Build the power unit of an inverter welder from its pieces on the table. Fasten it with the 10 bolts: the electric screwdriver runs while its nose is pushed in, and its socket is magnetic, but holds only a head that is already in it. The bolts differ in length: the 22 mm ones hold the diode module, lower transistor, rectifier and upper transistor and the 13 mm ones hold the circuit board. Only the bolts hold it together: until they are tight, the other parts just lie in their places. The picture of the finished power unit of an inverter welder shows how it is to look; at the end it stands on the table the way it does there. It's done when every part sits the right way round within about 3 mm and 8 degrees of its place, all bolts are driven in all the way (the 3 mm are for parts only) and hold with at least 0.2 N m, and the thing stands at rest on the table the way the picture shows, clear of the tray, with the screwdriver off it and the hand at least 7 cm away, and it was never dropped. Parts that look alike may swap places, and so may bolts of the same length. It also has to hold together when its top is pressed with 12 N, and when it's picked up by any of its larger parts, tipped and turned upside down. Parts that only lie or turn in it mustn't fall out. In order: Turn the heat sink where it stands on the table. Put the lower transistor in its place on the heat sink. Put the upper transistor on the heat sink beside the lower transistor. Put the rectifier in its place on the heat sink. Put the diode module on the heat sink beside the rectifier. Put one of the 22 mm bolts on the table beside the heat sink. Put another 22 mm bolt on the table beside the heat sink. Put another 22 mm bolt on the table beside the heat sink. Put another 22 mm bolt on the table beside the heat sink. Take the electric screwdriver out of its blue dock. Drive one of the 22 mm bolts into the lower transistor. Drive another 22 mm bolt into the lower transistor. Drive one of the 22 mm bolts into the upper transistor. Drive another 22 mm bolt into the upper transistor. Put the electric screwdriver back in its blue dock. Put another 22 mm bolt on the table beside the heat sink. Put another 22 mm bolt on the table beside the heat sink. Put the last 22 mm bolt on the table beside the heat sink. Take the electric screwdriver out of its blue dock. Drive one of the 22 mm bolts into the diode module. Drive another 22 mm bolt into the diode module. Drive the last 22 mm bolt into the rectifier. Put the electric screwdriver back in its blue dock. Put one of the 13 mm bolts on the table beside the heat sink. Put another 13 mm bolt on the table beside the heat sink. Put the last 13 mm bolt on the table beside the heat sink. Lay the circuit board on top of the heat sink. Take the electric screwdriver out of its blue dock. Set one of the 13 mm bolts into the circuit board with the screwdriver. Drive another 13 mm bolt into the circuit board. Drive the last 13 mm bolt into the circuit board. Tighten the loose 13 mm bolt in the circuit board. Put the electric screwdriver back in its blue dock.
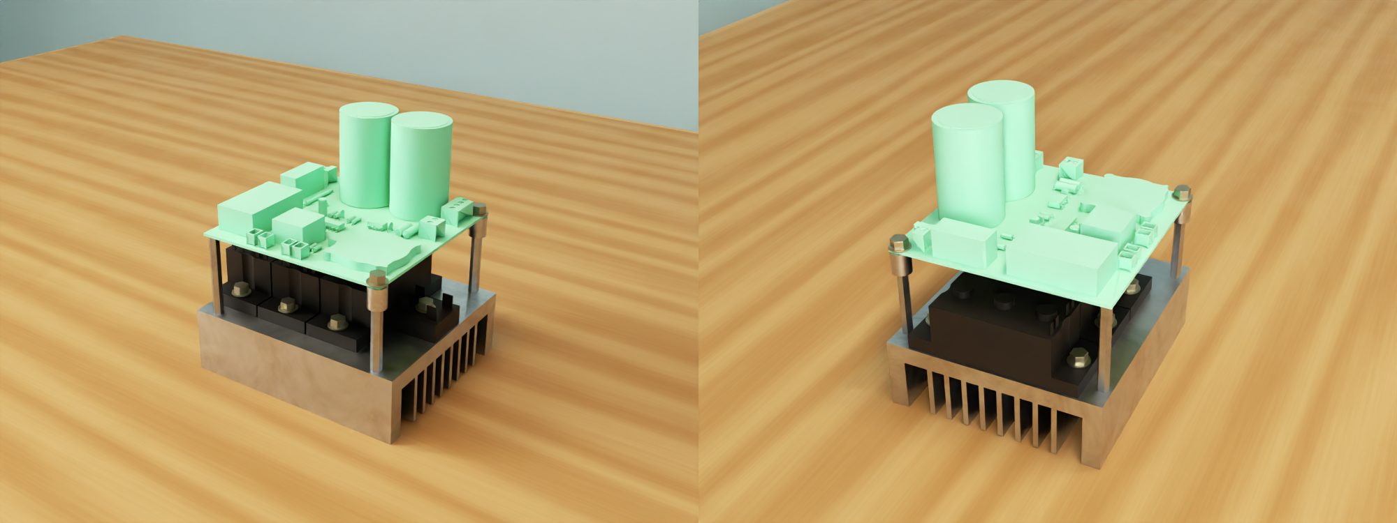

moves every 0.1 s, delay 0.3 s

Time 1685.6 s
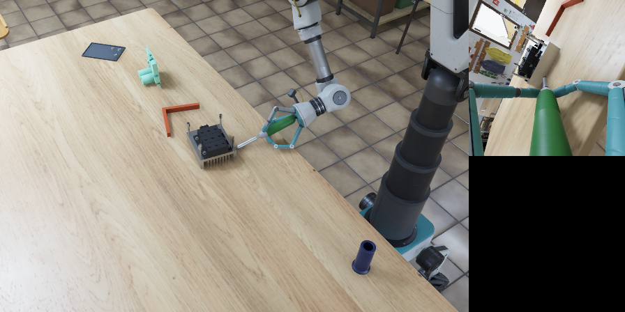C547 R520782534413533463532594509020t500483665i514508665m486508665e558690609

R506494502
R513492505
R520491508500499499500
R524491509501499498500
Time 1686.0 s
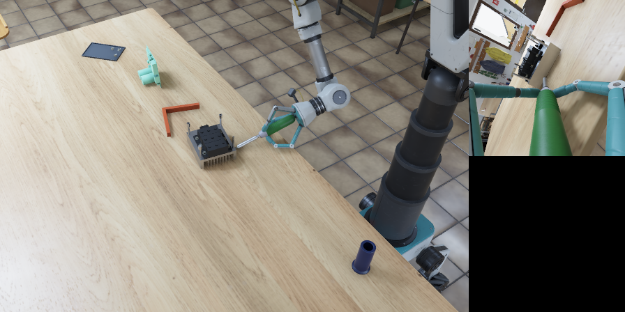C547 R520781534413533463532594509020t500483665i514508665m486508665e558689609

R524492509501499497500
R519493506501500497500
R512495504
hold
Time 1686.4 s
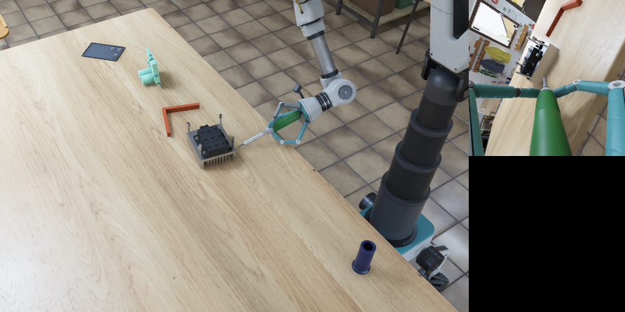C547 R526779536414535463534594509020t500483665i514508665m486508665e559688612

hold
hold
hold
hold
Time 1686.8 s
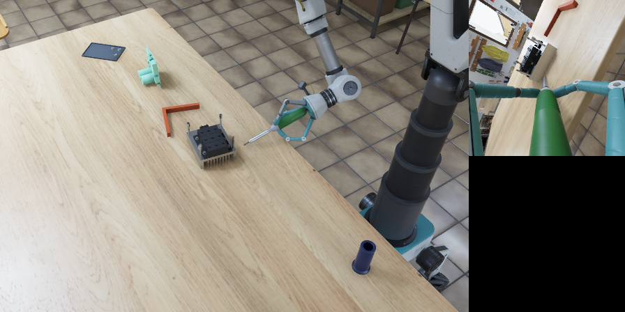C547 R529778538415537463536593510020t500483665i514508665m486508665e559687614

hold
hold
hold
hold
hold
hold
hold
hold
hold
hold
hold
hold
hold
Rm519488486
hold
hold
hold
hold
hold
hold
hold
hold
hold
hold
hold
hold
hold
hold
hold
hold
hold
Rm518489486
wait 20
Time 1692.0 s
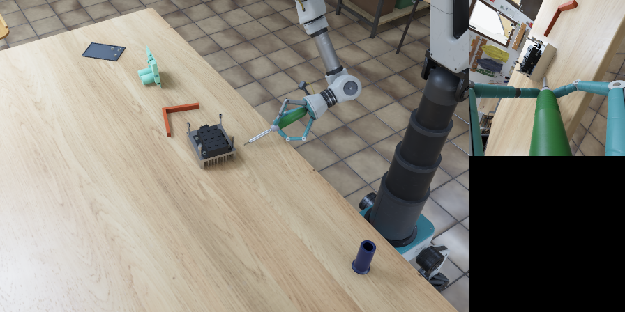C547 R529778538415537463536593510020t500483665i514509665m486508665e560687614

hold
hold
hold
hold
hold
hold
hold
Ri479486484
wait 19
Rm518489487
hold
hold
hold
hold
hold
hold
hold
hold
hold
hold
hold
hold
hold
hold
hold
hold
hold
hold
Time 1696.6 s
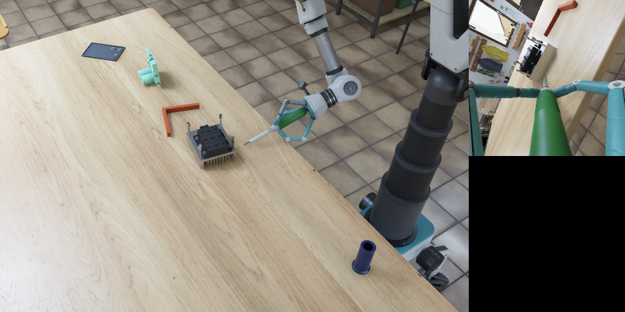C547 R529778538415537463536593510020t500483665i514508665m486508665e560687614

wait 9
Ri478486484
hold
R501496499501500498500
R501491499501500497500
R499483499501501492500
R496475498501502488500
R491466496502503481500
R486457494502505476500
R482450491502507471500
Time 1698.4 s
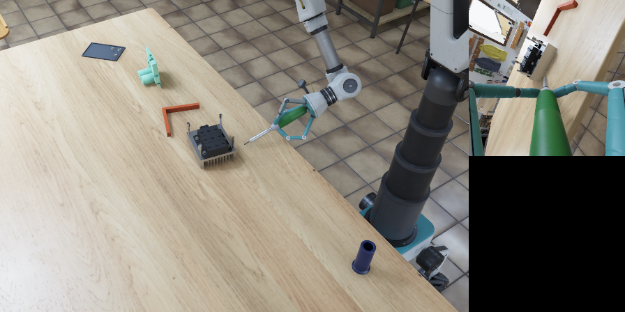C547 R529777538416540463539592510020t500483665i514508665m486508665e559684615

R479448489502508468500
R479448487502509468500
R479451487502510470500
R479455488503510471500
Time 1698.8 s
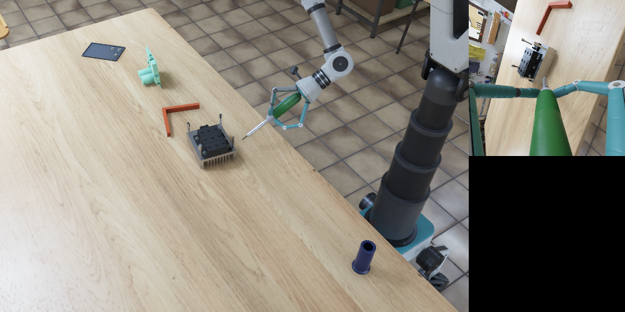C547 R525767537427561469561579509020t500483665i514508665m486508665e556668624

R474460491504511472500
R468466494505510473500m517490488
R461473497505510475500
R455480500505509477500e480490482
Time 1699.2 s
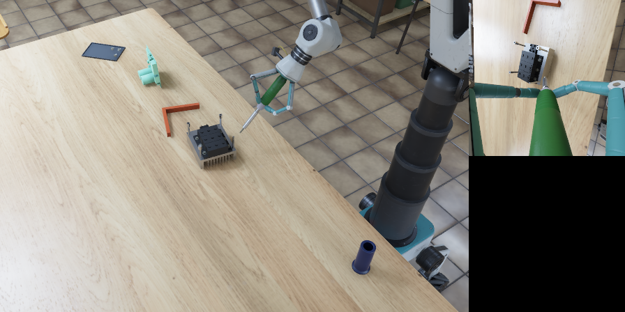C547 R518753534449583478585552502020t500483665i514508665m486508665e555652629

R448486503505509480500i479486484
R443489504505508482500
R442492506505508483500
R445493506505507485500
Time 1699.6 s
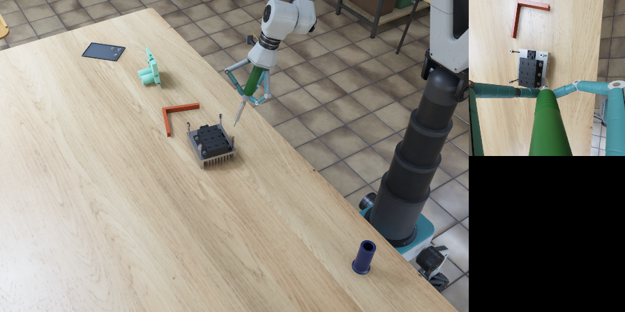C547 R507745534474596488596526494020t500483665i514508665m486508665e550647625

R453494505505506487500
R463495503504504490500
R476495502503503494500
R486496501502502497500
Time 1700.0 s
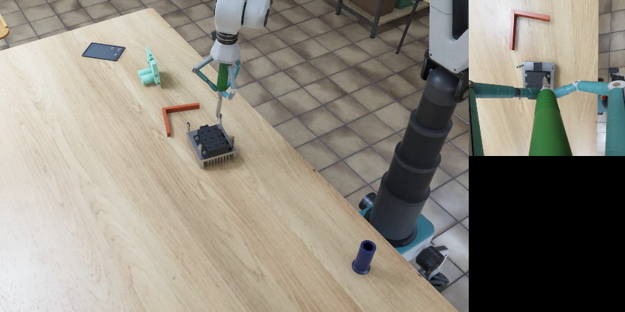C547 R489744537493600495599506486020t500483665i514508665m486508665e541647615

hold
hold
hold
hold
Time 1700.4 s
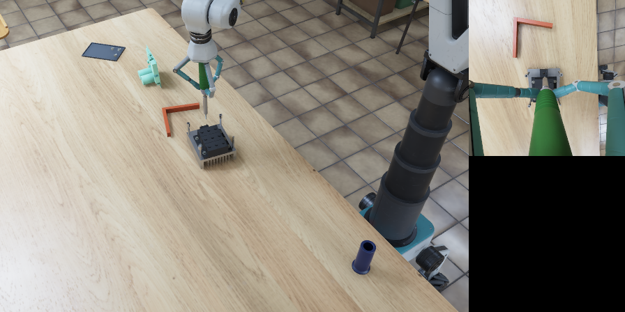C547 R479743539503600498598497482020t500483665i514508665m486508665e536648606

hold
hold
hold
hold
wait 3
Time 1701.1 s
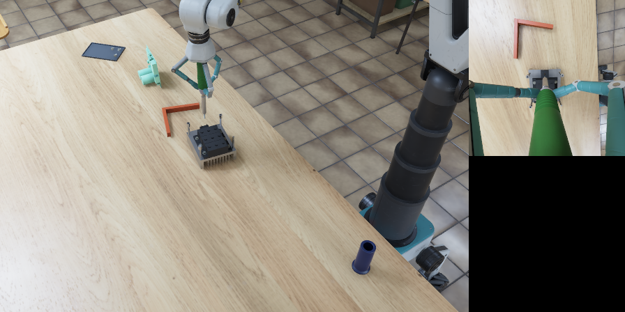C547 R478743539503600499598497481020t500483665i514508665m486508665e536648605

hold
hold
Rm516490489
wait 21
Rm516491489
hold
hold
hold
hold
hold
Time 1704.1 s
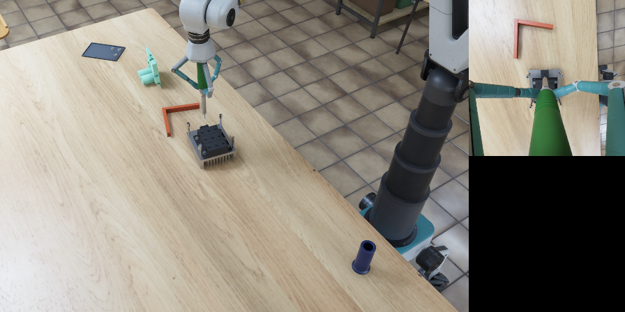C547 R478743539503600499598497481020t500483665i514508665m486508665e536648605

hold
hold
hold
Ri479485484
hold
hold
hold
hold
hold
hold
hold
Rm515491490
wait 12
Ri480485484
hold
hold
Rt500516491
hold
hold
hold
hold
hold
hold
hold
hold
hold
hold
hold
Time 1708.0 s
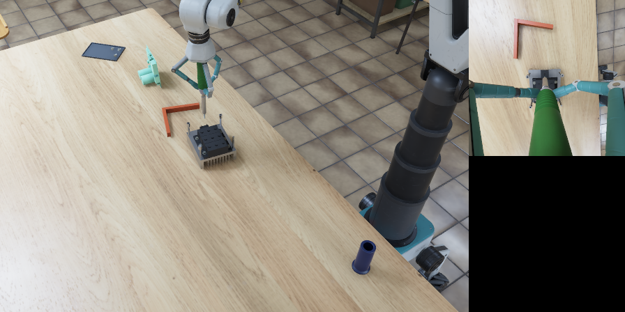C547 R478743539503600499598497481020t500483665i514508665m486508665e536648605

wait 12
R501500500
R502504499
R502510499i479485483
R503516499500500501500
R503519500
R503518500
R502513499
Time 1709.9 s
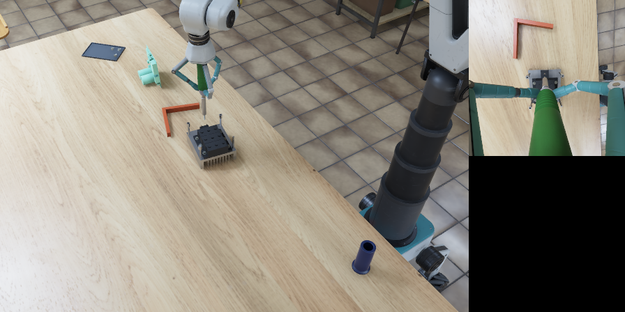C547 R478745539503600499598497481020t500483665i514508665m486508665e535649605

R502508499
R501503499m515491491
hold
hold
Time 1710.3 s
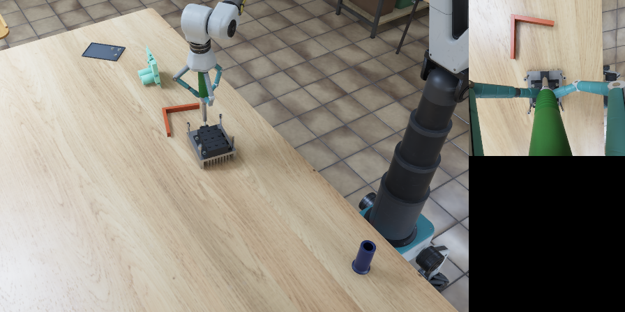C547 R479752539502600499598497481020t500483665i514508665m486508665e535651604

R502498500
hold
hold
hold
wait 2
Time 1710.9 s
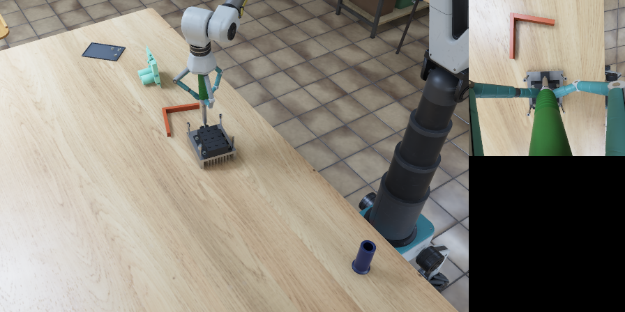C547 R479753539502600499598498481020t500483665i514508665m486508665e535652604

hold
Rm514491491
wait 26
Rt500517490i480484483
hold
hold
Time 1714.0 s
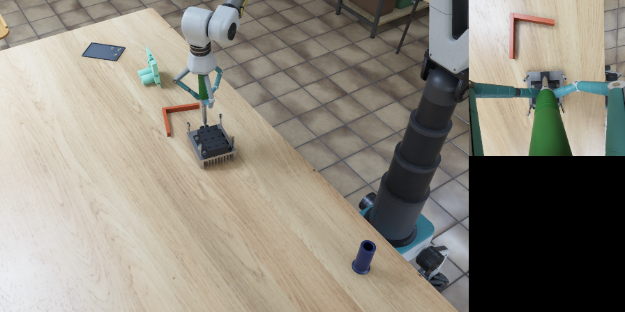C547 R479753539502600499598498481020t500483665i514508665m486508665e535652604

hold
hold
hold
hold
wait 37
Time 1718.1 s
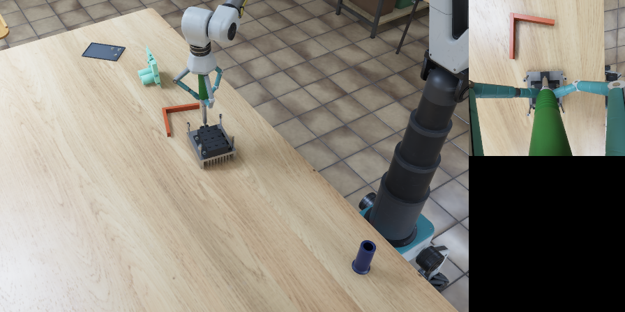C547 R479753539502600499598498481020t500483665i514508665m486508665e535652604

hold
R502498500
R502499500
R502500500
R501500500
R501500500
R502501500
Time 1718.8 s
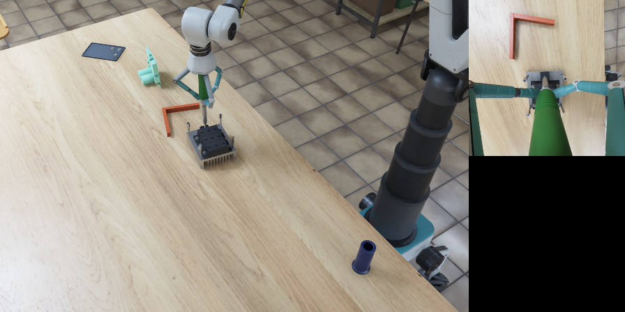C547 R479753539502600499598498481020t500483665i514508665m486508665e535652604

R502501500
R502501500
hold
hold
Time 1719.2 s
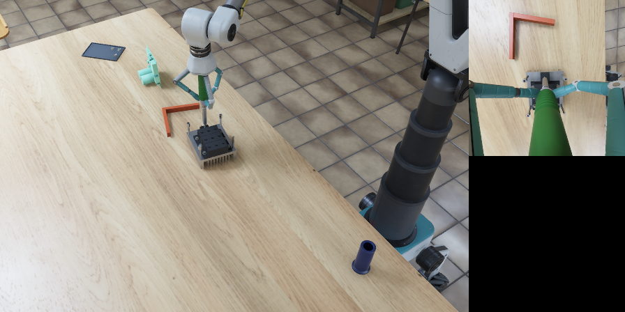C547 R479754539502600499598498481020t500483665i514508665m486508665e535652604

hold
hold
hold
hold
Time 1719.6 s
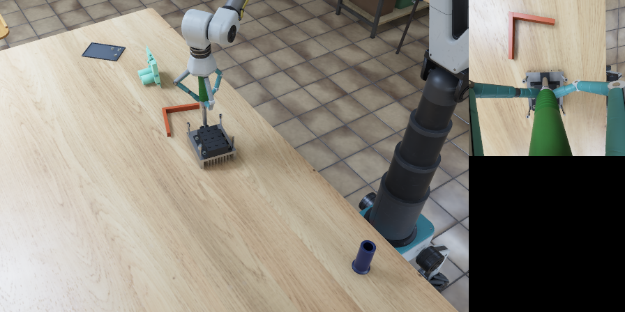C547 R479755539502600499598498481020t500483665i514508665m486508665e535653604

R502498499
R502499499
R502501499
R502503500
R502505500501500500500
R502505500
R502504499
R501502499
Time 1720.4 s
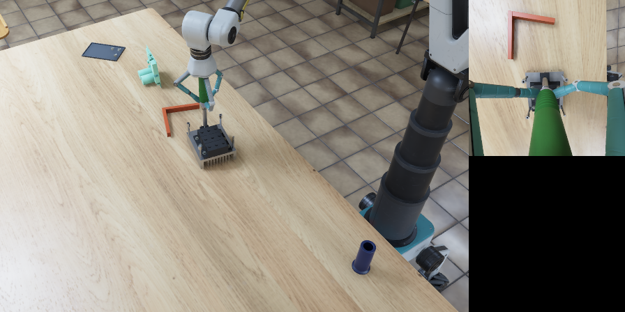C547 R479756539502600499598497481020t500483665i514508665m486508665e535653603

Ri480484484
hold
hold
R502501500
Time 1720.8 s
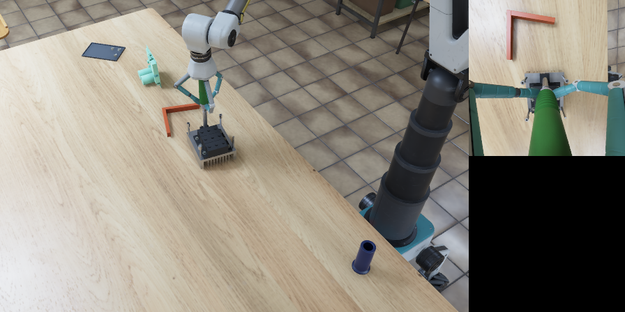C547 R479758539502600500598498481020t500483665i514508664m486508665e535654602

hold
hold
R502500500
hold
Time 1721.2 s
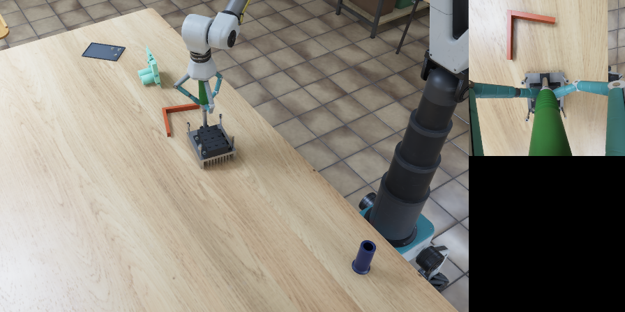C547 R479758539502600500598498481020t500483665i514508664m486508665e535654602

hold
hold
hold
hold
hold
hold
hold
hold
Rt500518489
hold
Rt500517490
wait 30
Rt500518489
hold
Rt500517490i480484485
hold
hold
hold
Rt500518489
hold
Rt500517490
hold
hold
Rt500518489
hold
Rt500517490
hold
hold
Rt500518489m513490491
hold
Rt500517490
hold
hold
hold
hold
hold
hold
hold
hold
hold
hold
hold
Rt500517489
R502501500
R502501500500501500500
hold
R502501500
hold
R502502500500501500500
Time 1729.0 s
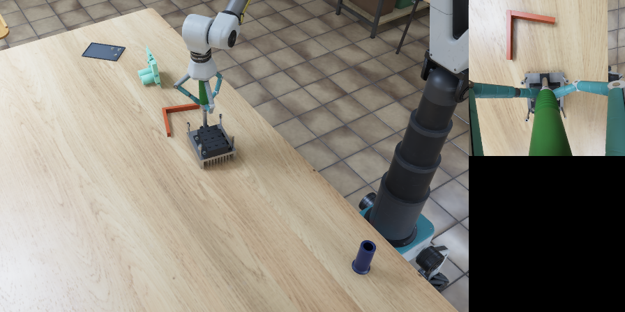C547 R479758539502600500598498481020t500483665i514508664m486508665e535654602

hold
hold
hold
R502502500500501500500
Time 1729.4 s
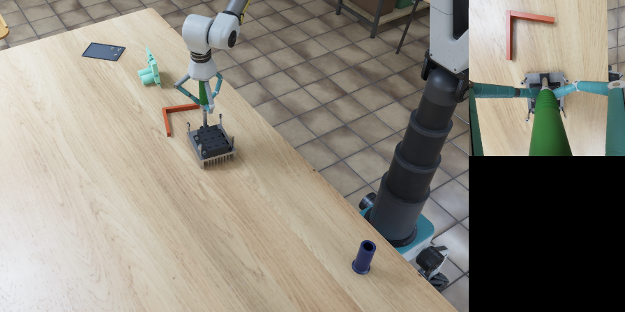C547 R479758539502600500598498480020t500483665i514508664m486508665e535654602

hold
hold
hold
R502502500500501500500
hold
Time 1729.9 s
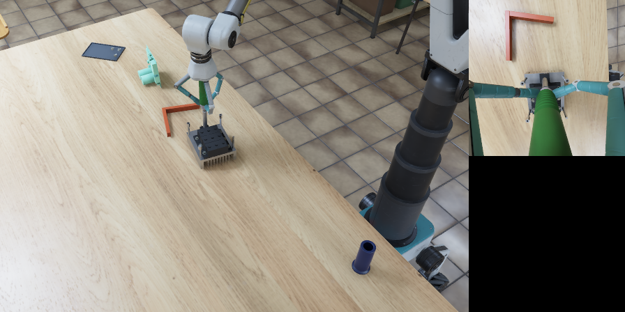C547 R479759539502600500598498479020t500483665i514508664m486508665e535654602

Rt500517490
R501503500
R502503500500501500500
hold
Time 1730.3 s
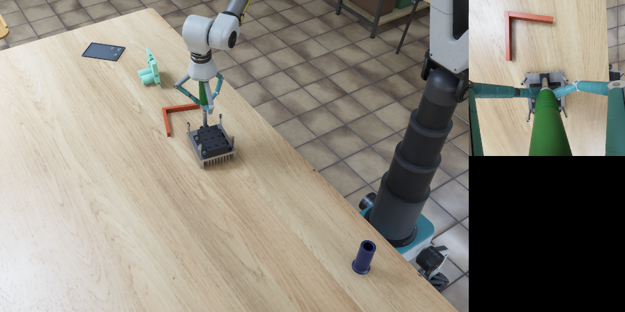C547 R479759539502600500598498478020t500483665i514508664m486508665e535654602

Rt500518490e500498500
hold
R502502500499501500500t500517490
hold
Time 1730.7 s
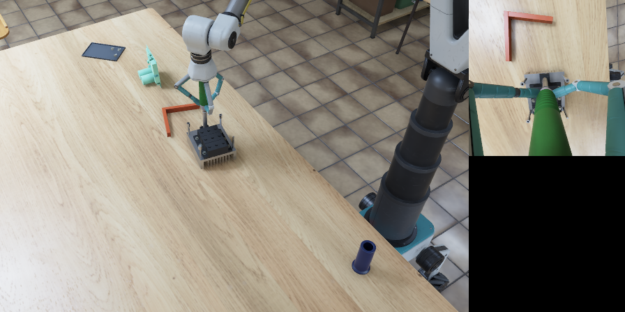C547 R479759539502600500597498477020t500483665i514508664m486508665e535654602

R502502500500501500500
hold
R501502500500501500500
hold
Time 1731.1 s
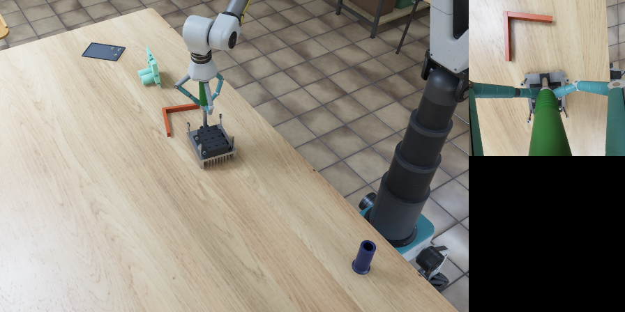C547 R479759539502600499597498476020t500483665i514508664m486508665e535654602

hold
R502502500500501500500t500518490
Rm514491491
R503502500t500517490
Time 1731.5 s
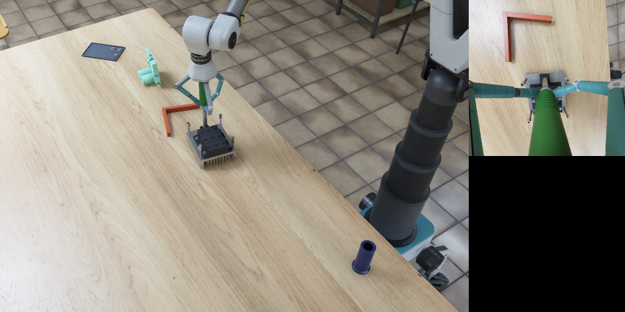C547 R479759539502600500597498476020t500483665i514508664m486508665e535654602

R503502500500501500500i481485486
hold
R503502500i480485486
Ri480484485
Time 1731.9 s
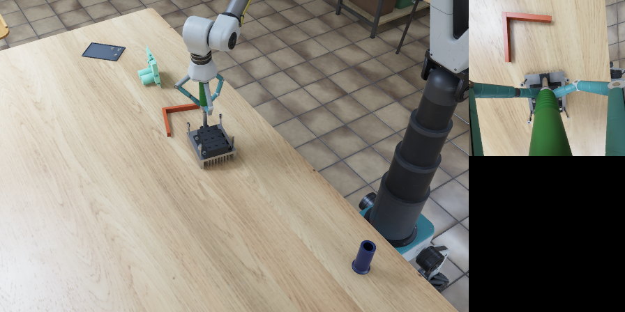C547 R479760538502600500597498475020t500483665i514508664m486508665e535654602

R503502500500501500500
R504502500i480485486
hold
R504502500
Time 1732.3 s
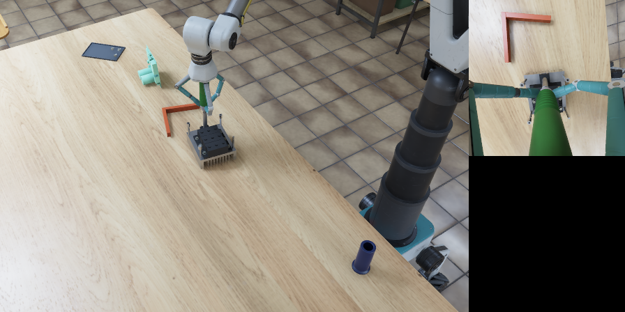C547 R479760538502600500597498474020t500482665i514508664m486508665e535654602

R504502500500501500500i480485485
hold
R503503500
R503503500500501499500
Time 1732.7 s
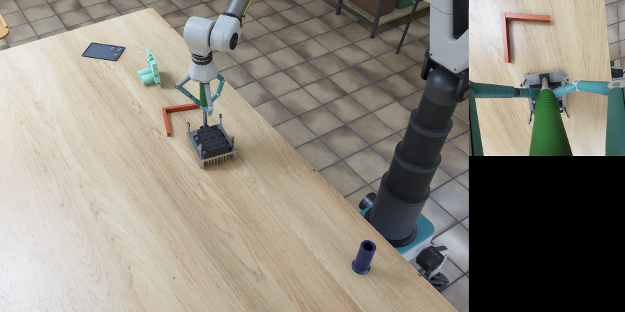C547 R479760539501600500596499473020t500482665i514508664m486508665e535654602

hold
hold
hold
R503503500500501499500
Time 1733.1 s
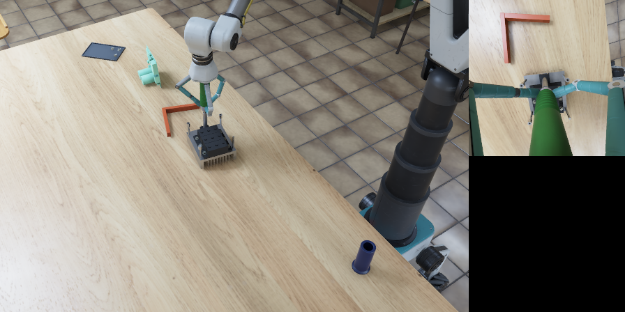C547 R479760539501600500596499472020t500482665i514508664m486508665e535654602

hold
hold
Ri480489488m512489491
R502498500500500500500i478491488m510487491
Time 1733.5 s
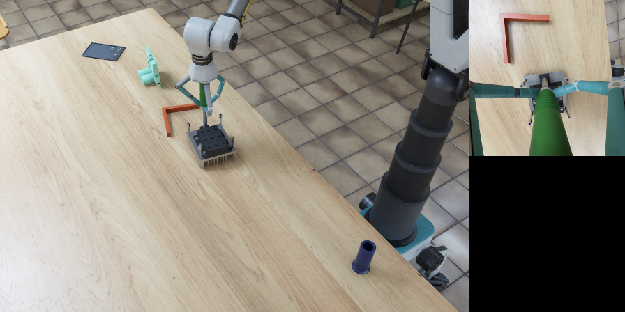C547 R479760539501600500596499471020t500482665i514507664m486508665e535654602

Ri477488485
R501498499
hold
hold
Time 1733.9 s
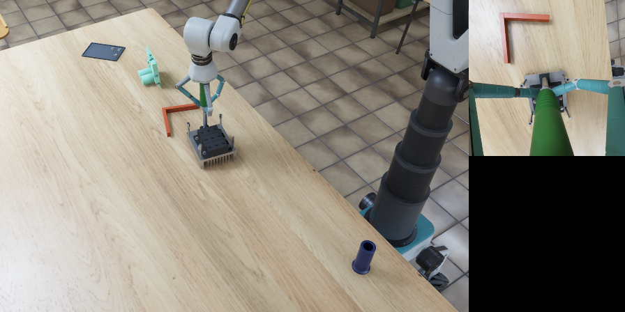C547 R479760538501600499596499472020t500482665i516506665m488508665e535654602

Ri477488485
hold
hold
hold
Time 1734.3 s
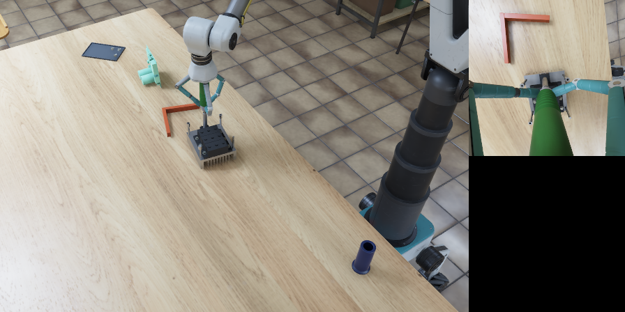C547 R479760538501600500596499472020t500482665i516506665m488508665e535654602

Rm513488490
hold
hold
hold
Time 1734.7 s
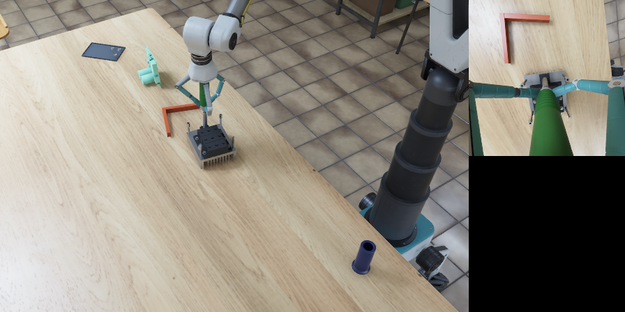C547 R479760538501600500596499472020t500482665i515507665m487508665e535654602

hold
hold
Ri478488485
hold
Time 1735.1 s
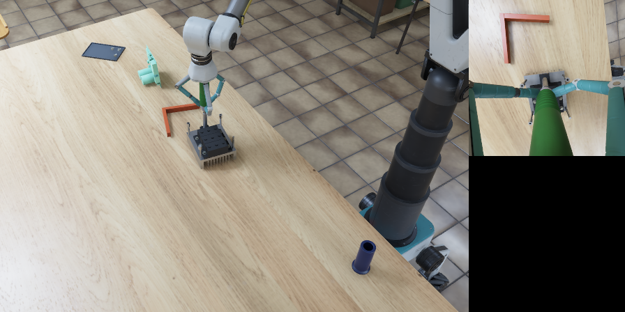C547 R479760538501600500596499472020t500482665i515507665m487508665e535654602

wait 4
Rm513488490
hold
Ri477489485
hold
hold
hold
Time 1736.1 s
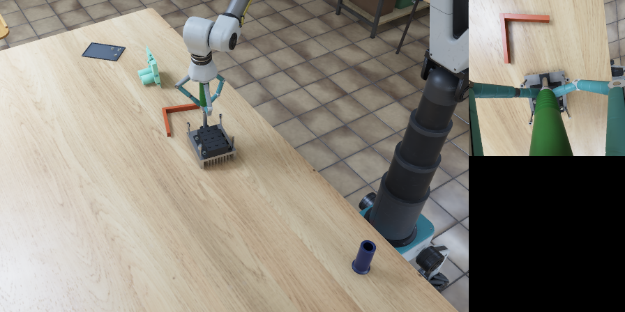C547 R479760538501600500596499472020t500482665i515507665m487508665e535654602

hold
hold
hold
hold
hold
hold
hold
hold
hold
hold
hold
hold
Rm514488490
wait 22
Ri477489485
hold
hold
hold
hold
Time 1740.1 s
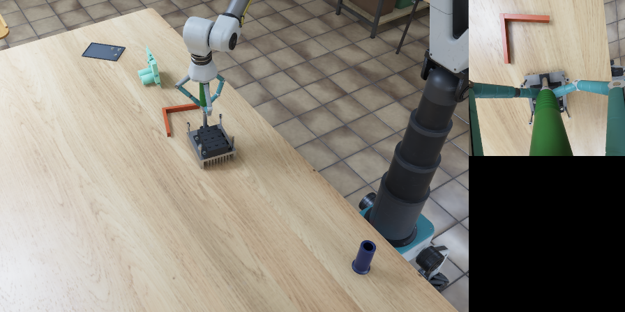C547 R479760539501600500596499472020t500482665i515507665m486507665e535654602

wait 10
Rt500517491
hold
Rm515489489
hold
Ri477489484
hold
hold
hold
hold
R502498499
R502496499
R502493499
R502487499
R502478498
R503470497i477489484
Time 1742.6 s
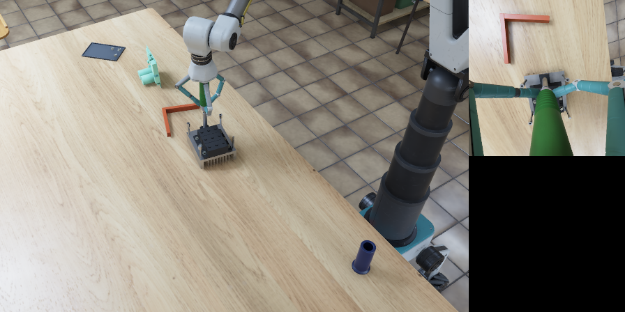C547 R479760539502600500596499472020t500483665i514508665m486507665e535654602

R507469494t500516491
R512470490
R518473481i478487484
R525476474m517490489
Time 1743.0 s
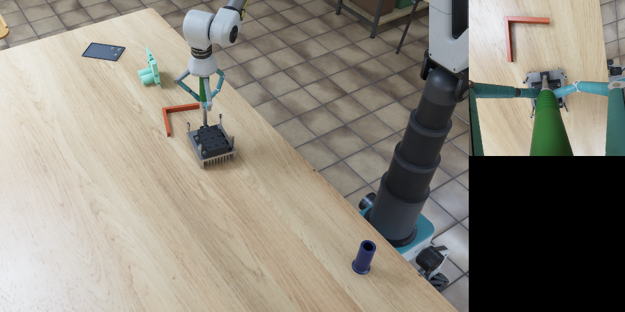C547 R479753538501600499596499472020t500483665i513509665m485507665e535652603

R534483465
R540489458e493501486
R544494454
R545497452
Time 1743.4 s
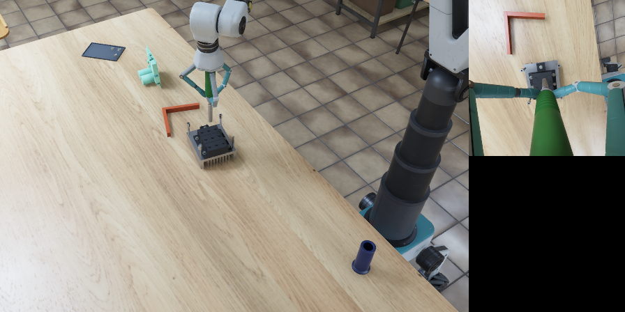C547 R485745531501600499596499472020t500483665i513509665m485507665e535650604

R546497452
R546497452m518491489
R546496452500500499500
R545496452i478486483e490507467
